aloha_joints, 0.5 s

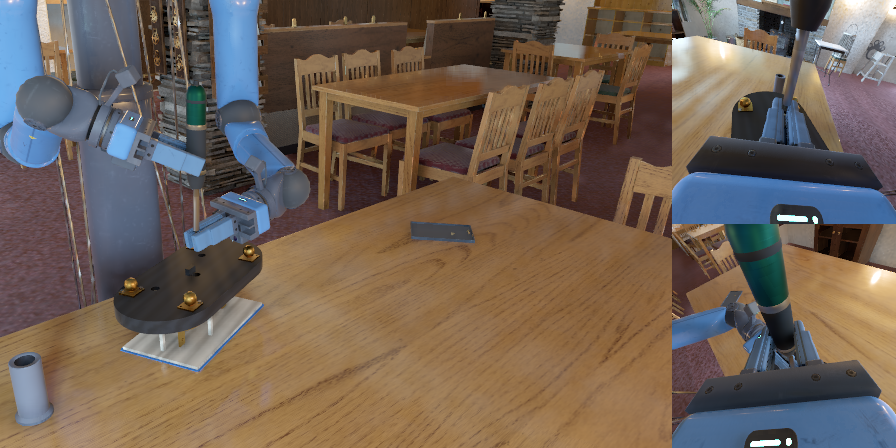R joints 3 -10 129 58 -84 126, 437 -43 297, 39 82 -41, 90 -43 0, 30. L joints -10 -7 92 82 -65 89, 436 -49 166, 25 -96 -15, -97 -26 1, 9. Torso joints 724. Base. Camera 1291 -403 573, -74 55 -38, 58 81 3
[-0.176, -0.126, 1.614, 1.430, -1.132, 1.559, 0.10, 0.046, -0.170, 2.253, 1.015, -1.463, 2.200, 0.31, 0.724, 0.000, 0.000, 0.000]

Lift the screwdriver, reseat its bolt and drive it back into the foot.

[-0.177, -0.133, 1.620, 1.430, -1.130, 1.560, 0.10, 0.047, -0.170, 2.255, 1.017, -1.463, 2.200, 0.00, 0.725, 0.000, 0.000, 0.000]
